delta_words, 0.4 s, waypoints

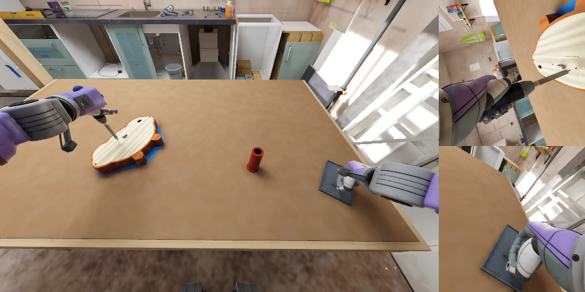R 399 464 224, -1 100 0, 56 0 83, 0, tips 18 39 106, 20 50 107, 7 44 71, -10 41 63. L -439 289 430, -71 37 60, -65 -4 -76, 0, tips 64 -97 79, 21 -30 74, 5 -28 62, -11 -27 54. Base. Head 0 50. Camera 1249, 0 77 64, 100 0 0

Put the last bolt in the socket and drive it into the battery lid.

R right 11 down 5 near 2 tipaway 0t500501499i500499500m500500499r500500499 L right 0 tipaway 0 open 1t500501500i501499493m500497496r500497497 B500500500
